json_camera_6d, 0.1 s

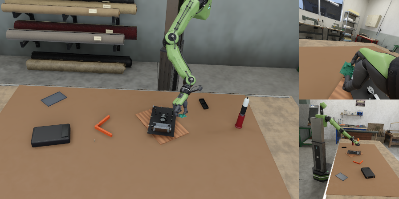R 186 100 1640, 4 98 20, -71 17 -69, 25, tips 16 19 107, 16 74 108, 6 44 66, -10 41 59. Base. Camera 1953, 4 -80 -60
{"arm": {"position": [0.186, 0.100, 1.640], "rotation": [0.707, 0.110, -0.698, -0.706, 0.168, -0.688], "gripper": 0.025, "thumb": [0.016, 0.019, 0.107], "index": [0.016, 0.074, 0.108], "middle": [0.006, 0.044, 0.066], "ring": [-0.010, 0.041, 0.059]}, "base": [0.000, 0.000, 0.000]}

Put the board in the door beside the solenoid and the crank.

{"arm": {"position": [0.171, 0.097, 1.644], "rotation": [0.803, 0.082, -0.590, -0.590, 0.249, -0.768], "gripper": 0.009, "thumb": [0.016, 0.024, 0.106], "index": [0.018, 0.070, 0.106], "middle": [0.006, 0.044, 0.066], "ring": [-0.010, 0.041, 0.060]}, "base": [0.000, 0.000, 0.000]}
